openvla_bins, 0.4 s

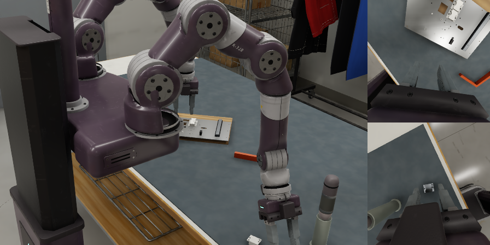R 253 308 1112, 14 99 2, -93 14 -33, 48. L 0 -44 1626, -2 90 44, 99 -2 10, 46. Base. Camera 845, 2 -89 -45

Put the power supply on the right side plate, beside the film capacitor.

127 140 119 201 117 154 154 128 128 128 128 128 128 125 128 128 128
